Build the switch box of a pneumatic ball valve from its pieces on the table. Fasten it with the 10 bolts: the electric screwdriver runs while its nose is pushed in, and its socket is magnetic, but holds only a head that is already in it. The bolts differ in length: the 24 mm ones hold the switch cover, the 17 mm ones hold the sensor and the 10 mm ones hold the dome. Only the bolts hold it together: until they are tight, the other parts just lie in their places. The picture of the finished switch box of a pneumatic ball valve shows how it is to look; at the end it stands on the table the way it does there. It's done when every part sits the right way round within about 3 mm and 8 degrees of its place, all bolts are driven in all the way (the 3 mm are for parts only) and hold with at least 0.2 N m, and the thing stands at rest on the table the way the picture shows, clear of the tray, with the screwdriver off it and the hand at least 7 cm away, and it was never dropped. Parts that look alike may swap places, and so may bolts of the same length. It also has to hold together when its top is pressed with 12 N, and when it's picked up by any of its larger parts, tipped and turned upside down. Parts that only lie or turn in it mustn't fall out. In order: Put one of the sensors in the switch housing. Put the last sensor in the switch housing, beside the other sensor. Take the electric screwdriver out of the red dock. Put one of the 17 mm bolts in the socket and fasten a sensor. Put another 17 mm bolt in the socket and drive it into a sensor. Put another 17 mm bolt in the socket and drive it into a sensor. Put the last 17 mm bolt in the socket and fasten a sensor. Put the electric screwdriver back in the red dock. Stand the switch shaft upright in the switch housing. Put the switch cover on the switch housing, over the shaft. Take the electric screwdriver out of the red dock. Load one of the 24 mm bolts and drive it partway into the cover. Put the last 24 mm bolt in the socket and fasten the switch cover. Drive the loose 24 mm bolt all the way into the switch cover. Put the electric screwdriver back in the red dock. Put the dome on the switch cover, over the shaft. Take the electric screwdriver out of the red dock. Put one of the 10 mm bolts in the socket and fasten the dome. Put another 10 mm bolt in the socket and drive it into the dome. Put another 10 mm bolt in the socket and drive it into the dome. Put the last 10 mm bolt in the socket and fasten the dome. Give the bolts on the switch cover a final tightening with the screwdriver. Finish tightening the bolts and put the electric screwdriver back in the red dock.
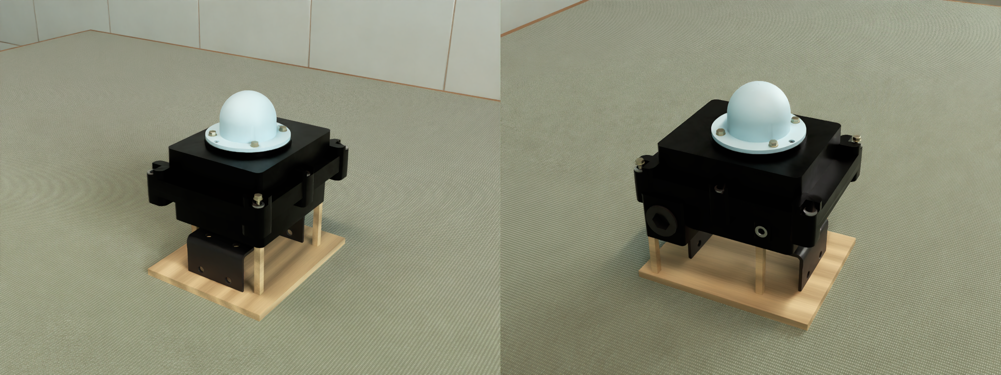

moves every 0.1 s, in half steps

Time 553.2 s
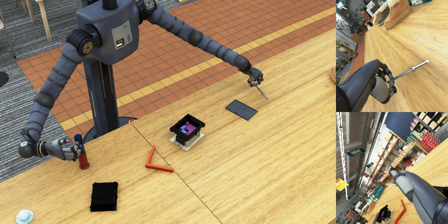C542 R404788533583492555554490416000t565596580i523580605m505584611r487579606l468568591e348800606 L617841685505600503411505454000t518460605i519445607m506455563r490457556l478458551e535790730

R547520515500494522500 L457464461513520490500
R557522517500494529500 L448462451518524487500
R561522517502494532500 L448464447520526486500e499502503
R560522516503492534500 L452464445519526484500
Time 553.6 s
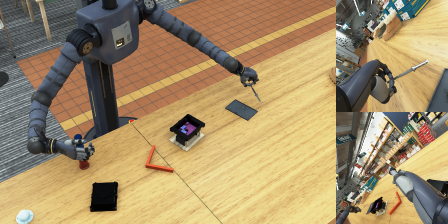C542 R415794537581508559559502419000t565596580i523580605m505584611r487579606l468568591e345797605 L607833676515598513406519471000t518460605i519445607m506455563r490457556l478458551e534792731

R560522514501492535500 L451464448519528484500
R559522512501494535500 L448466447520528486500
R556522511501494535500 L447466450520526486500
R554520512503492534500 L446466452520526486500
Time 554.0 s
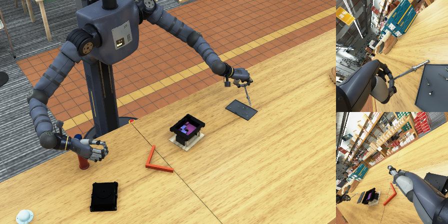C542 R428800540572527564561519423000t565596580i523580605m505584611r487579606l468568591e344790600 L597825665530592523406532495000t518460606i519445607m506455563r490457556l478458551e533792729

R553520515503492534500e502450462 L447470454520528486500
R553522515501492535500 L450472455519528484500
R557526513501492535500 L451474457519528484500e503492488
R559526512501494535500 L451476457519526484500
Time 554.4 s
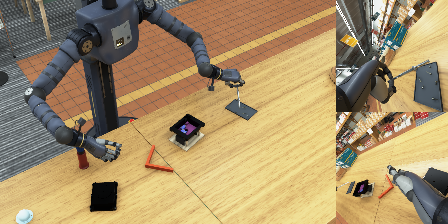C542 R440805543558543569559536428000t565596580i523580605m505584611r487579606l468568591e347780590 L586818655546584529411542520000t518460606i519446607m506455563r490457556l478458551e533791727

R560526514500494533500 L451478457520526486500
R561524517500492533500 L451478457520528486500
R565524516501492535500 L454474458519528484500t503485491
R564524514500494533500 L454476458519528484500e505488482
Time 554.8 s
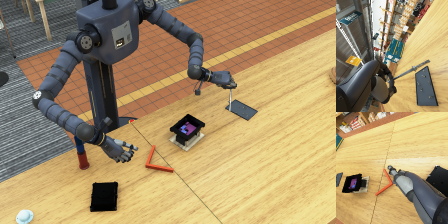C542 R452812547541555572552551431000t565596580i523580605m505584611r487579606l468568591e360779582 L576813645562573530423547544000t518460606i519446607m506455563r490457556l478458551e533790723

R564524514501494530500 L454478458520528486500
R557522513499494527500 L454476458520526486500
R545516512499496521500 L450476460519526484500
R528510509500498513500 L451476461519528484500
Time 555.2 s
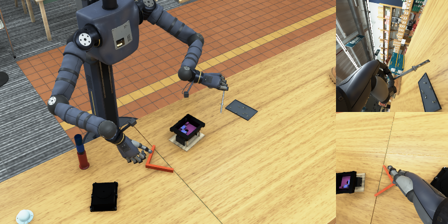C542 R464817550526562574543561434000t565596580i523580605m505584611r487579606l468568591e376782578 L567807636575561526440546565000t518460606i519445607m506455563r490457556l478458551e534788719

R513504505 L451480461520528486500e504484480
R503502501500498500500 L453480460520526486500
L452480459519526484500
L450480460517528485500
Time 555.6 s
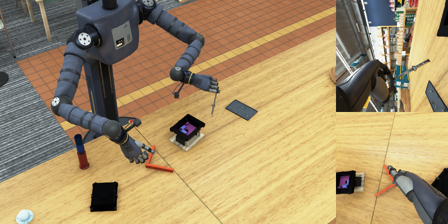C542 R466817550524562575543562434000t565596580i523580605m505584611r487579606l468568591e378782577 L556802627586548518460540582000t518460606i519445607m506455563r490457556l478458551e534785714

L448480460520528486500
L450480460520528486500e501478475
R498500501 L448482456519528484500
R497500499 L447484454519528484500
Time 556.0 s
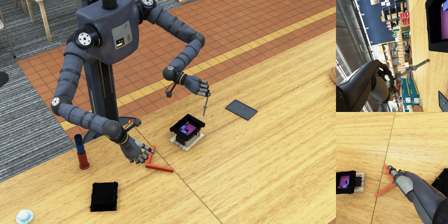C542 R466817550524562574543562434000t565596580i523580605m505584611r487579606l468568591e378782578 L545798617593536505483530594000t518460606i519445607m506455563r490457556l478458551e534781708

L446486450520528486500
L446486450520526486500e494476463
L443488450520528486500
L441490446520528486500
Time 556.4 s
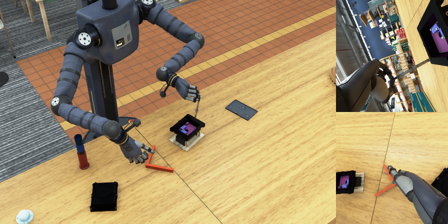C542 R465817550524562574543562434000t565596580i523580605m505584611r487579606l468568591e378782578 L533794605596525490506516599000t518460606i519445607m506455563r490457556l478458551e533777700

L439498447520528486500
L443510450518526487500e482484462
L454522460513520490500
L471532472508514494500
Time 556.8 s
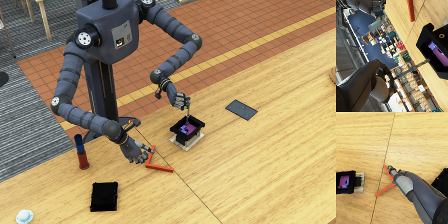C542 R465817550524562574543562434000t565596580i523580605m505584611r487579606l468568591e378782578 L521796594595518476525501597000t518460606i519445607m506455563r490457556l478458551e529774692

L487538486
L498532496502502499500
L501516502
hold
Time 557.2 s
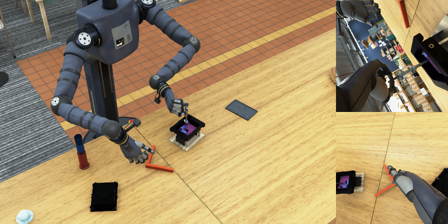C542 R466817550524562574543562434000t565596580i523580605m505584611r487579606l468568591e378782578 L520802592595517473527498596000t518460606i519445607m506455563r490457556l478458551e527777692

hold
hold
hold
hold
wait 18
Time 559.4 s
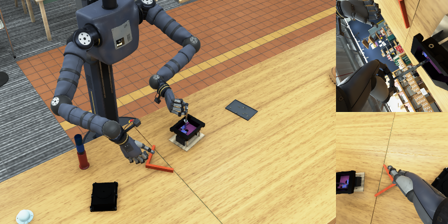C542 R465817550524562574543562434000t565596580i523580605m505584611r487579606l468568591e378782578 L520802592595517473527498596000t518460605i519445607m506455563r490457556l478458551e527777692

hold
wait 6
L501500502496498497500
L504500503494496496500
L504504503494496496500
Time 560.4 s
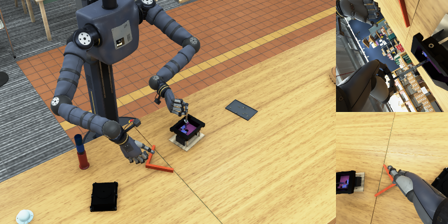C542 R465817550524562574543562434000t565596580i523580605m505584611r487579606l468568591e378782578 L520802592595515474526500597000t518459605i519445607m506455563r490457556l478458551e526778692

L504506505493496494500
L504510503
L503514501
L501510502
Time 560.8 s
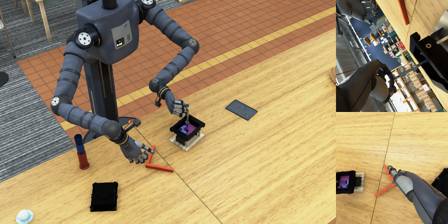C542 R465817550524562574543562434000t565596580i523580605m505584611r487579606l468568591e378782578 L521804592596512475525503597000t518459605i519445607m506455563r490457556l478458551e525780692

hold
hold
Lt503486491
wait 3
Li503515489
hold
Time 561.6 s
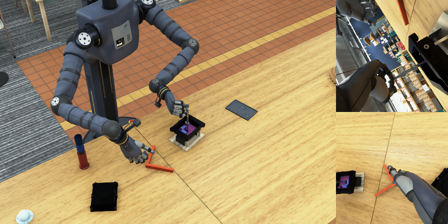C542 R465817550524562574543562434000t565596580i523580605m505584611r487579606l468568591e378782578 L521805593596512475525502597000t518460605i519445607m506455563r490457556l478458551e525780692

hold
hold
hold
L500500500
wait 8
Lt502486492
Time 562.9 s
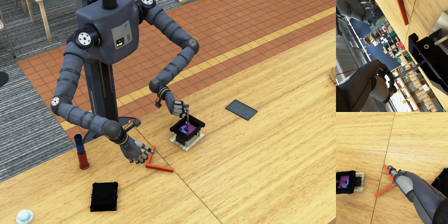C542 R465817550524562574543562434000t565596580i523580605m505584611r487579606l468568591e378782578 L521805593596512475525502597000t518460605i519445607m506455563r490457556l478458551e525780692

hold
hold
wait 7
L498502501
L498506501t502487492
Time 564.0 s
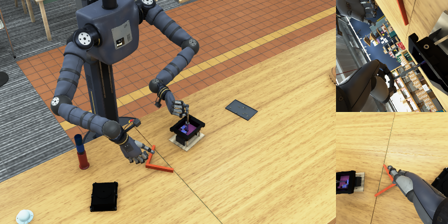C542 R465817550524562574543562434000t565596580i523580605m505584611r487579606l468568591e378782578 L521805593596512475524502597000t518459605i519445607m506455563r490457556l478458551e525780692

L498510501e498500496
L498510501
hold
hold
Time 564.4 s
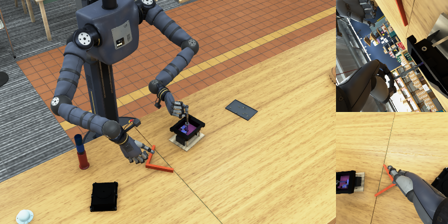C542 R465817550524562574543562434000t565596580i523580605m505584611r487579606l468568591e378782578 L520806593596512475525503597000t518460605i519445607m506455563r490457556l478458551e525780691

L501506502
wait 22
Li503515488
hold
hold
Lt502487493i503515488
hold
hold
L498502501
L496498502
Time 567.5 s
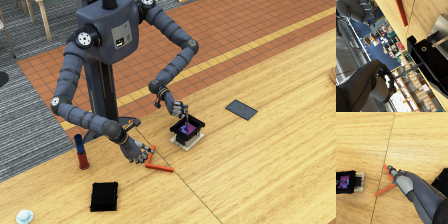C542 R465817550524562574543562434000t565596580i523580605m505584611r487579606l468568591e378782578 L520806593596512475524503597000t518459605i519445607m506455563r490457556l478458551e525780691

L498500501
L501504502
L499506503
hold
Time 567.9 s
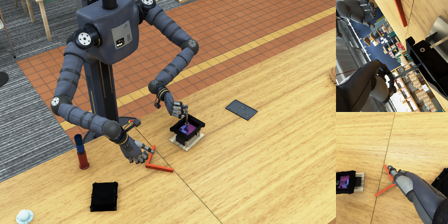C542 R465817550524562574543562434000t565596580i523580605m505584611r487579606l468568591e378782578 L520807593596512475525502597000t518460605i519445607m506455563r490457556l478458551e525781692

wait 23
Li504515487
hold
hold
Lt502488493
hold
hold
L500500500
L501504497
L501510497
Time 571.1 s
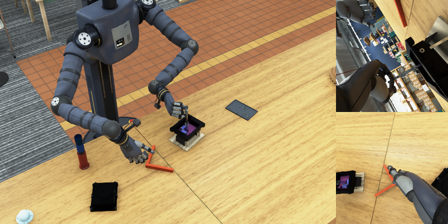C542 R465817550524562574543562434000t565596580i523580605m505584611r487579606l468568591e378782578 L520808593596512475524502597000t518460605i519445607m506455563r490457556l478458551e525781692

L499512498
L497510499
L498510501
L498510501
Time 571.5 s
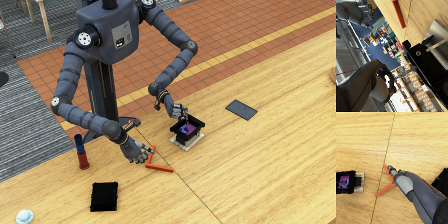C542 R465817550524562574543562434000t565596580i523580605m505584611r487579606l468568591e378782578 L520810593596512475524502597000t518460605i519445607m506455563r490457556l478458551e524782691

L500510500
L502510499
L503510501
L503510501t502488494
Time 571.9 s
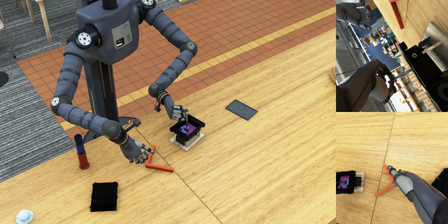C542 R465817550524562574543562434000t565596580i523580605m505584611r487579606l468568591e378782578 L520812593596512475525502597000t518460605i519445607m506455563r490457556l478458551e523784692

L503512501
L500512500
L500510500
L501510502
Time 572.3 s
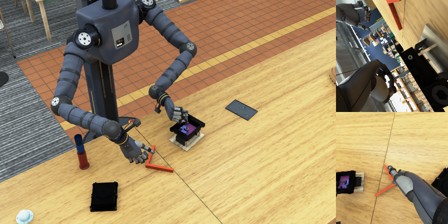C542 R465817550524562574543562434000t565596580i523580605m505584611r487579606l468568591e378782578 L520815593596512475524502597000t518460605i519445607m506455563r490457556l478458551e523785692

L501510502
L503510501
Li504516487e500496496
L500502500
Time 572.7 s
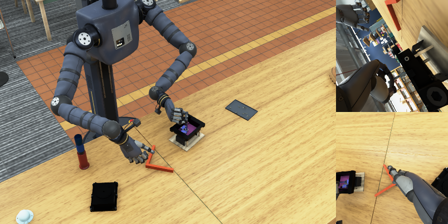C542 R465817550524562574543562434000t565596580i523580605m505584611r487579606l468568591e378782578 L520817593596512475525503597000t518460605i519445607m506455563r490457556l478458551e522785692

hold
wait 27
Lt502489495i504515488
Lt501495498i502507495
Lt500501500i500499500
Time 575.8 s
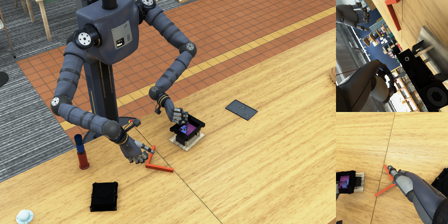C542 R465817550524562574543562434000t565596580i523580605m505584611r487579606l468568591e378782577 L520817593596512475525503597000t518460605i520445607m506455563r490457556l478458551e522785691

Lt500502500i500498500
Lt500503500i499498500
Lt500502500
L500498500i500498500m500501504r500501502l500501501
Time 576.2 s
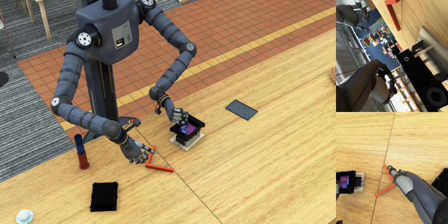C542 R465817550524562575543562434000t565596580i523580605m505584611r487579606l468568591e378782577 L520817593596512475524502597000t518462605i519443607m506455563r490457556l478458551e522785692

Lt500507501i499493500m500502507r500502506l501503503
Lm500502507r500501505l501502506
Lm500500506r500501503l500501504
Lt499502500m500500505r500500502l500500502
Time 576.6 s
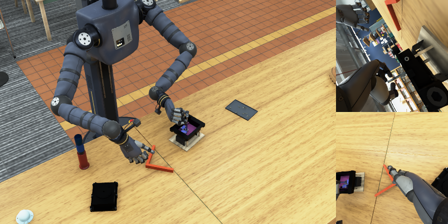C542 R465817550524562574543562434000t565596580i523580605m505584611r487579606l468568591e378782577 L520817593596512475524502597007t518469606i518437608m506457571r490459561l478460556e522785691

L494492501r500500502l500500502
L486480502m500500502r500500502
L478464506t500501500r500500502
L470454507r500500502l500500502
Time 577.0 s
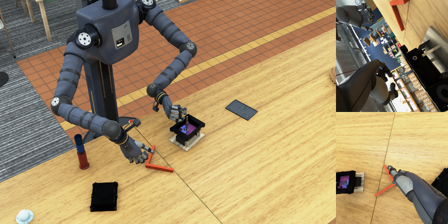C542 R465817550524562575543562434000t565596580i523580605m505584611r487579606l468568591e378782577 L517811593596512475525502597008t517469606i518436608m506457574r490459564l478460558e523784691

L472456507r500500502
L478462506
L488476503r500501501
L496490502l501501501
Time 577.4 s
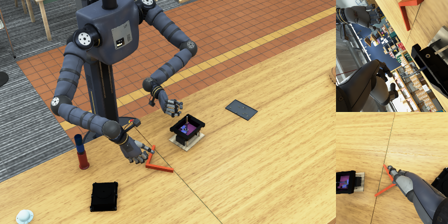C542 R465817550524562575543562434000t565596580i523580605m505584611r487579606l468568591e378782577 L513804594596512475525502597008t517470606i518436608m506457574r490460566l478460559e523782690

hold
hold
hold
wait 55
R502494504497498499500 L503498507499498503500e505494502
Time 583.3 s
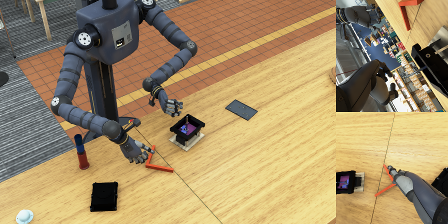C542 R465817550524562574543562434000t565596580i523580605m505584611r487579606l468568591e378782577 L513804594596512476524503597008t517470606i518436608m506457574r490460566l479461560e523782690

R500486509493494499500 L512494521498496510500
R501478515487490500500 L522488538497492517500
R502470523479484499500 L530484554496488524500
R504464527475480499500 L534480563494486529500
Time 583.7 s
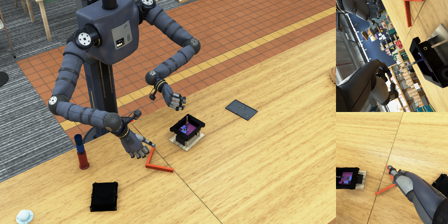C542 R466812554518571568550553432000t565596580i523580605m505584611r487579606l468568591e376780577 L518802604595526481517508598008t517470606i518436608m506457574r490460566l479461560e527782696

R505464529473478499500 L533478566493484532500e531496552
R507464528471478498500 L533478564496484533500
R506466526472478498500 L534480563496484533500
R504468527472478498500 L534484563496484533500
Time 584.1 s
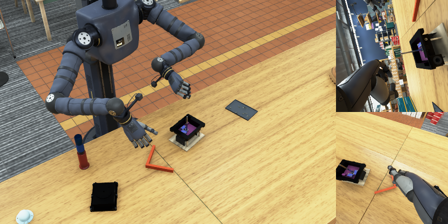C542 R466805559509584554562538431000t565596580i523580605m505584611r487579606l468568591e374777576 L525799619587548490503515599008t517470606i518436608m506457574r490460566l479461560e534781708

R503468525472478498500 L534484563496484533500
R503468525472478498500 L534484562494484534500e521496554
R501468526472478498500 L532484558493482532500
R499468527473478499500 L530486554495484531500
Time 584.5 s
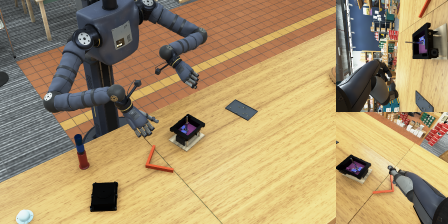C542 R466799564503594535574522436000t565596580i523580605m505584611r487579606l468568591e372775576 L532796632573568497486518597008t517470606i518436608m506457574r490460566l479461560e538781721

R500468524473478499500 L529486553496484533500
R504468527472478498500 L533484555496484533500
R506468531472478498500 L534482557496484533500e511484561
R503466530473478499500 L534480557496484533500
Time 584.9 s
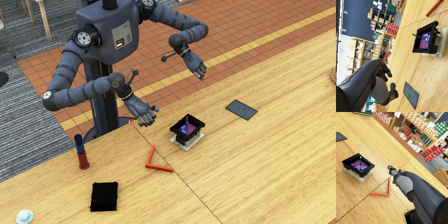C542 R467792569500599515584508446000t565596580i523580605m505584611r487579606l468568591e371772575 L538793644553584502471517594008t517470606i518436608m506457574r490460566l479461560e541779733

R501466526475480499500 L535480556494484534500
R500470522479484499500 L536480558494484534500
R501476517487488500500 L539480559496484533500
R501486511491492500500 L538482562496484533500
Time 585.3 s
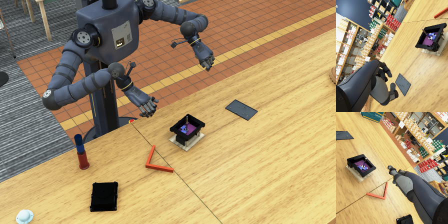C542 R467786573500600501589501455000t565596580i523580605m505584611r487579606l468568591e372770574 L545789657530595503456511589008t517470606i518436608m506457574r490460566l479461560e541776748

L535486565496484533500
R500498500 L534488568495486531500
L535488565495486531500
L532488558497488526500
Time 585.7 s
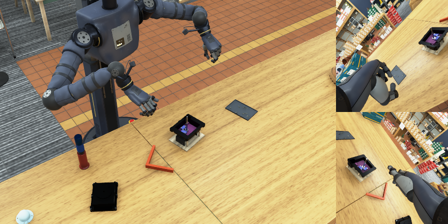C542 R467786573500600500590500456000t565596580i523580605m505584611r487579606l468568591e372770574 L552787672507600501445503583008t517470606i518436608m506457574r490460566l479461560e539771765

L524488546498492519500e488472550
L515492528498494510500
R500500500 L507496510
L501500502501500502500
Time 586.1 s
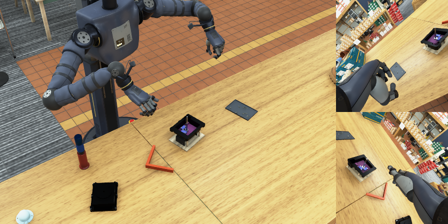C542 R467786573500600500590500456000t565596580i523580605m505584611r487579606l468568591e372770574 L554785677500600500442500581008t517470606i518436608m506457574r490460566l479461560e537767772

hold
hold
hold
B503500500
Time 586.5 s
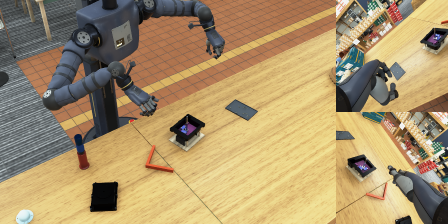C542 R467786573500600500590500456000t565596580i523580605m505584611r487579606l468568591e372770574 L554785677500600500442500582008t517470606i518436608m506457574r490460566l479461560e537767772

B511500500
B519500500
B518500501
hold
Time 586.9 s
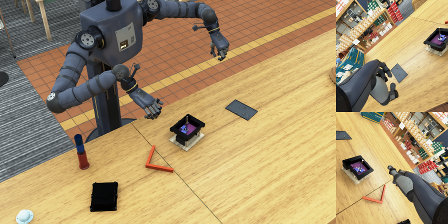C542 R473786568499600500590500456000t565596580i523580605m505584611r487579606l468568591e377770570 L560786672499600500442499582008t517470606i518436608m506457574r490460566l479461560e542767768

hold
hold
hold
hold
